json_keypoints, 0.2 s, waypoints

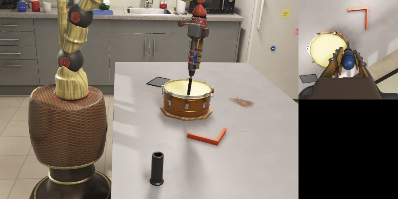R 587 -223 270, -7 -4 -100, -57 -82 7, 30. Base. Camera 264 -1623 694, 9 92 -39, 100 -8 3
{"arm": {"points": [595.1, -217.9, 389.3, 601.5, -202.4, 267.8, 572.9, -243.4, 271.4]}, "base": [0.0, 0.0, 0.000]}

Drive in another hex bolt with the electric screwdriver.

{"arm": {"points": [593.5, -218.1, 380.9, 591.5, -214.7, 260.6, 579.8, -231.5, 262.0]}}
